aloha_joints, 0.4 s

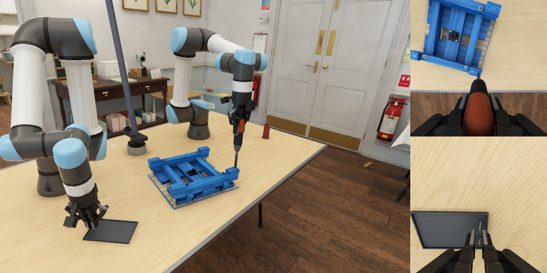R joints -28 0 137 128 87 -158, 418 -442 49, -12 13 -99, -77 -64 1, 10. L joints 18 11 89 101 90 18, 567 119 273, 2 0 -100, 0 100 0, 36. Camera 1106 -685 624, -62 69 -38, 73 68 4
[0.308, 0.197, 1.551, 1.770, 1.576, 0.308, 0.42, -0.492, -0.001, 2.394, 2.236, 1.511, -2.760, 0.12]

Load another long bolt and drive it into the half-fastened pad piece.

[0.309, 0.201, 1.567, 1.789, 1.579, 0.309, 0.01, -0.492, -0.001, 2.394, 2.236, 1.512, -2.760, 0.12]
